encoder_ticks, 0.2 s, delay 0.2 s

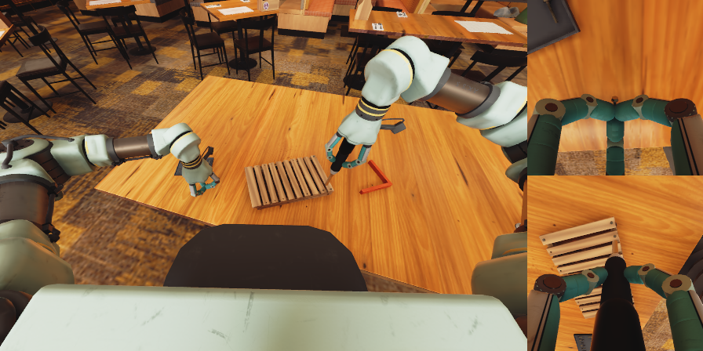R joints 90 48 -78 116 -126 122 57, 438 -213 214, 0 4 -100, -87 50 2, 22, tips 0 -17 146, 17 10 146, -18 10 147. L joints 76 47 -94 113 -134 97 -42, 439 224 34, 0 0 -100, 18 -98 0, 0, tips 0 8 132, 7 -4 132, -7 -4 132. Torso joints 328. Base. Camera 99 1 593, 58 1 -81, 2 -100 0
3067,2590,1165,3373,611,3438,2697,22,0,-17,146,17,10,146,-18,10,147,2911,2585,981,3331,521,3152,1568,0,0,8,132,7,-4,132,-7,-4,132,328,0,0,2048

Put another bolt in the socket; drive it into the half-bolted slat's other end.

3185,2559,1175,3327,664,3526,2659,8,0,0,136,-10,-3,129,10,-3,128,2931,2662,1037,3438,538,3066,1502,0,0,5,131,2,-1,129,-3,-1,129,328,0,0,2048
